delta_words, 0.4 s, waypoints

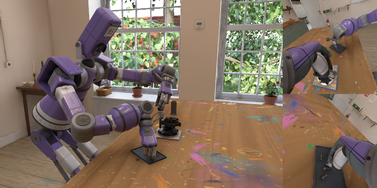R 40 497 895, 1 100 0, 12 0 -99, 0, tips 18 39 105, 19 54 107, 6 45 62, -10 43 56. L 90 337 1181, -35 93 -11, -18 5 98, 56, tips 15 -12 124, 23 -82 125, 7 -82 126, -10 -40 66. Base. Camera 1256, 0 22 97, 100 1 0

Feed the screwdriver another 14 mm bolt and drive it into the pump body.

R down 1 tipaway 0t501503500i501494497r500499501 L right 3 away 1 tipaway 2 tipright 5i500500500m500500500r500500499 B500500500
